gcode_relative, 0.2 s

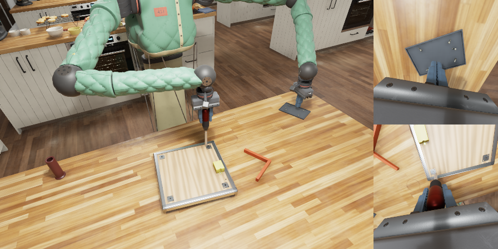R 668 -31 199, 0 0 -100, -17 -99 0, 32. L 599 580 45, 0 0 -100, -99 11 0, 2. Base. Camera 1390 -357 821, -74 24 -63, 36 93 -7

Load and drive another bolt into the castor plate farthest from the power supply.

T1 G91 G1 X0.0 Y0.0 Z0.0 A0.0 B0.0 C0.0 S0.3
T2 G91 G1 X0.0 Y0.0 Z0.0 A0.0 B0.0 C0.0 S0.0
